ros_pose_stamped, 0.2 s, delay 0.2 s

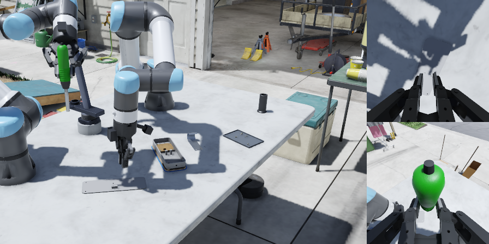R 284 -340 402, 56 -57 -60, -71 -70 1, 31. L 411 -237 96, -8 -1 -100, 89 -46 -7, 20. Camera 1243 -1134 758, -51 76 -40, 83 56 2
right_pose: {position: {x: 0.2838, y: -0.3403, z: 0.4018}, orientation: {x: 0.826, y: -0.344, z: 0.410, w: 0.175}}
right_gripper: {position: 0.0314}
left_pose: {position: {x: 0.4114, y: -0.2368, z: 0.0961}, orientation: {x: -0.853, y: -0.520, z: 0.037, w: 0.016}}
left_gripper: {position: 0.0200}

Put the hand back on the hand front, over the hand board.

right_pose: {position: {x: 0.2837, y: -0.3403, z: 0.4025}, orientation: {x: 0.826, y: -0.343, z: 0.411, w: 0.175}}
right_gripper: {position: 0.0217}
left_pose: {position: {x: 0.4064, y: -0.2697, z: 0.0798}, orientation: {x: -0.912, y: -0.409, z: 0.006, w: 0.003}}
